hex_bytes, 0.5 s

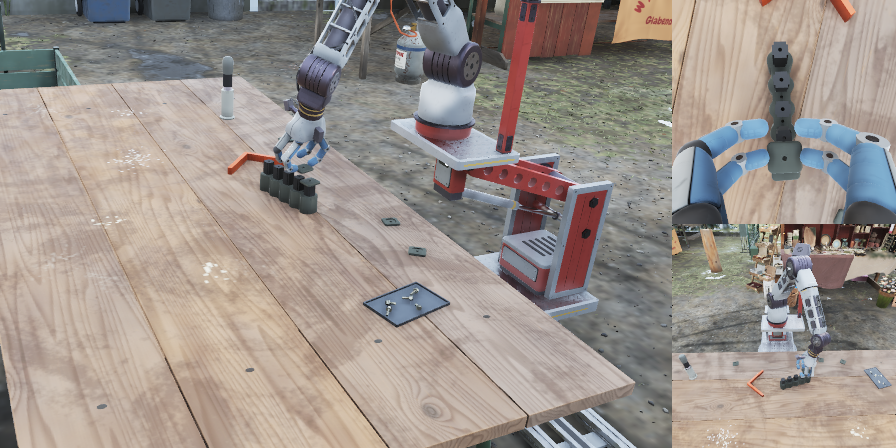R -43 678 1714, -16 95 26, 76 -5 65, 25, tips 18 -22 129, 18 18 129, -18 25 131, -18 -24 131. Base. Camera 1544, 3 44 90, 100 -7 0

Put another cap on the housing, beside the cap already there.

83F7D08E66E58C4793CE4800800800800800800800800800800800800800800800
